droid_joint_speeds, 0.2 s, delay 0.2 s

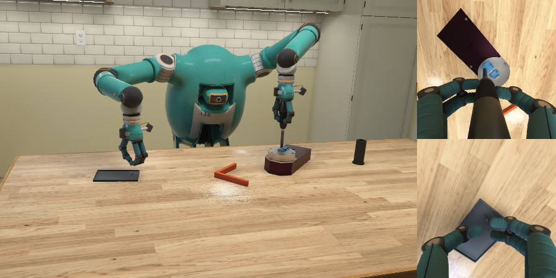R joints 82 75 -54 76 87 -90 -12, 566 -416 45, -4 0 -100, 85 53 -4, 10, tips 0 -14 129, 12 13 130, -12 13 130. L joints 144 52 -119 84 -57 70 46, 576 135 175, 3 1 -100, 100 -2 3, 19, tips 0 20 128, 12 -18 129, -12 -14 129. Torso joints 384. Base. Camera 1915 -524 527, -92 26 -28, 26 97 4

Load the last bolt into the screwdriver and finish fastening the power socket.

[0.07, 0.07, -0.11, -0.03, 0.19, 0.07, -1.91, 0.92, 0.000, 0.000, 0.000, 0.000, 0.000, 0.000, 0.000, 0.000, 0.000, 0.04, 0.01, 0.01, 0.01, 0.00, 0.02, 0.00, 0.97, 0.000, 0.000, 0.000, 0.000, 0.002, 0.005, 0.000, 0.000, 0.000, -0.010, 0.000, 0.000, 0.00]
